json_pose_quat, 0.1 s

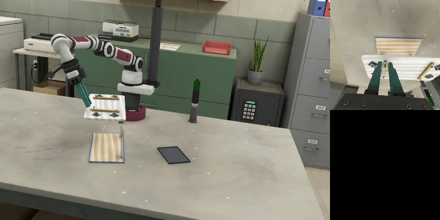R 519 -31 223, -11 41 -90, -97 -25 1, 18. Camera 1778 473 669, -94 -15 -32, -19 98 9
{"arm": {"position": [0.519, -0.031, 0.223], "rotation": [0.132, -0.770, 0.600, 0.174], "gripper": 0.018}}

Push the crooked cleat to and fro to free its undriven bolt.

{"arm": {"position": [0.520, -0.026, 0.229], "rotation": [0.110, -0.783, 0.594, 0.150], "gripper": 0.000}}
